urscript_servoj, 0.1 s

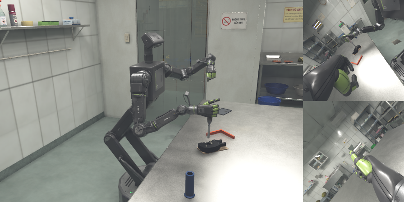R joints 5 20 -7 121 1 -28 106, 547 -184 260, 71 70 3, 70 -71 9, 0, tips 65 95 80, 21 39 71, 5 39 71, -11 37 70, -28 42 71. L joints 42 63 -12 100 115 -95 -47, 405 303 286, 3 -21 -98, -17 96 -21, 4, tips 18 -33 106, 18 -61 108, 7 -44 74, -10 -41 66, -21 -39 60. Torso joints 395. Base. Camera 695 -1679 749, -35 89 -30, 93 36 -2
servoj([0.0882, 0.3474, -0.1248, 2.1048, 0.0176, -0.4971, 1.8570]) # right
rq_move(255) # right
set_thumb([0.065, 0.095, 0.080]) # right
set_index([0.021, 0.039, 0.071]) # right
set_middle([0.005, 0.039, 0.071]) # right
set_ring([-0.011, 0.037, 0.070]) # right
set_little([-0.028, 0.042, 0.071]) # right
servoj([0.7251, 1.0964, -0.2051, 1.7411, 2.0083, -1.6574, -0.8290]) # left
rq_move(245) # left
set_thumb([0.018, -0.033, 0.106]) # left
set_index([0.018, -0.061, 0.108]) # left
set_middle([0.007, -0.044, 0.074]) # left
set_ring([-0.010, -0.041, 0.066]) # left
set_little([-0.021, -0.039, 0.060]) # left
set_torso([0.395])
set_base([0.000, 0.000, 0.0000])

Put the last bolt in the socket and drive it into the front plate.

servoj([0.0247, 0.3267, -0.1705, 2.2285, -0.0111, -0.6060, 1.8697]) # right
set_thumb([0.064, 0.095, 0.080]) # right
set_index([0.022, 0.040, 0.067]) # right
set_middle([0.005, 0.041, 0.067]) # right
set_ring([-0.012, 0.039, 0.065]) # right
set_little([-0.028, 0.042, 0.070]) # right
servoj([0.7213, 1.0970, -0.2042, 1.7428, 2.0077, -1.6552, -0.8306]) # left
rq_move(246) # left
set_thumb([0.017, -0.034, 0.106]) # left
set_index([0.019, -0.060, 0.108]) # left
set_ring([-0.010, -0.041, 0.067]) # left
set_torso([0.396])
set_base([0.000, 0.000, 0.0003])
